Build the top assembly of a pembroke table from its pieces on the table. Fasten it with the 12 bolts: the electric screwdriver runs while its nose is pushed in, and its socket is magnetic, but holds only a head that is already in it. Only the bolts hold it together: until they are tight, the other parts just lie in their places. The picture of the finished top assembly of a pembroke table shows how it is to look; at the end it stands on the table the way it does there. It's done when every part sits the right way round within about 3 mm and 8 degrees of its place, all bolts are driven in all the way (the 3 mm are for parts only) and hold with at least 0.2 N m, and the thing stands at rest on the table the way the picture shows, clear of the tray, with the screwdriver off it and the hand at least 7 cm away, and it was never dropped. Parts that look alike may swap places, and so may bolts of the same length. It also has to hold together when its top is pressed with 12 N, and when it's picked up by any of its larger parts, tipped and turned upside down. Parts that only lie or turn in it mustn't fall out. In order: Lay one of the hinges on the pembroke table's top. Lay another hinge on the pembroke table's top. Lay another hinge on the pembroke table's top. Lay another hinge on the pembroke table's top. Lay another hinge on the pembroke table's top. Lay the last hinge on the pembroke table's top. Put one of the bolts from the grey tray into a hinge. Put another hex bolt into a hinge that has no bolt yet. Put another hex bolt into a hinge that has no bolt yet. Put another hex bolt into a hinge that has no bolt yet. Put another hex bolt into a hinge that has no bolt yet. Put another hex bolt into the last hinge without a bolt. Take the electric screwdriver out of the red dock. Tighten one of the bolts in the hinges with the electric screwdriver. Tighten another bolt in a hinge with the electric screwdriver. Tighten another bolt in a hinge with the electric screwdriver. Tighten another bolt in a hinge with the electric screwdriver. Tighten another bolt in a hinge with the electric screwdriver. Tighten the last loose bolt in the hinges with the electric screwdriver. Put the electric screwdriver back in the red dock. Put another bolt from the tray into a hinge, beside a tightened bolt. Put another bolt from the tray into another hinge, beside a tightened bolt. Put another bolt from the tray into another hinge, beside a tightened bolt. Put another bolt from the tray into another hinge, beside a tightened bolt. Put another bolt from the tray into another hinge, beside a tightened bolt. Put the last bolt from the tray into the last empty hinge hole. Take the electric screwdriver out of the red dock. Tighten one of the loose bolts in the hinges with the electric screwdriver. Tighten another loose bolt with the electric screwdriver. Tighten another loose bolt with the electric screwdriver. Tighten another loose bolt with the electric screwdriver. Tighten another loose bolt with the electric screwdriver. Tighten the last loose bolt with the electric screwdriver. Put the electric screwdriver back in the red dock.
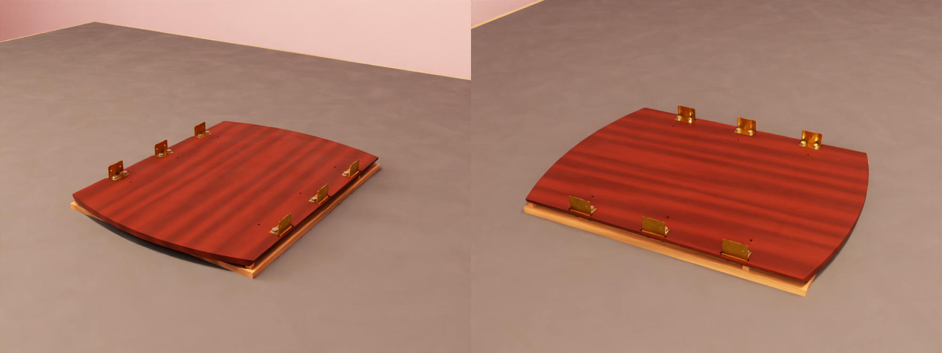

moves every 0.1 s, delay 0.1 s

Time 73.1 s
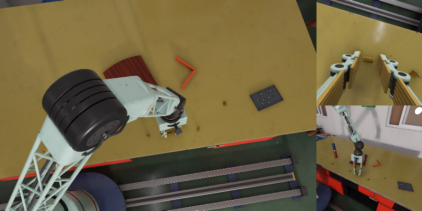C572 R512800311503599488404500473041e464614285

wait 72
R500500500500500500496
R501502500
R502504500
R501504500
R500503500501500500464
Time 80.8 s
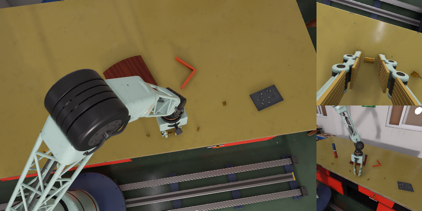C572 R512801311503599488404500472037e464614285

hold
hold
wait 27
R500498500
R500495500
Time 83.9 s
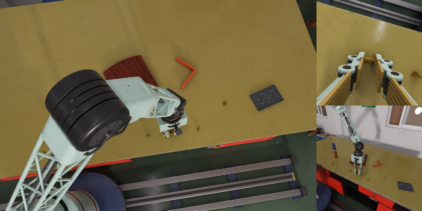C572 R512802311503599488404500472021e465614285

R499491500500501500500
R498487501500502500500
R493489504500505500500
R486494508500509499500
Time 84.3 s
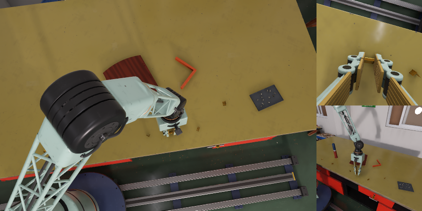C572 R512798312503599489403500474021e463612283

R478497512500513499500
R472496515500516499500
R470496516501518499500
R469497517502519499500
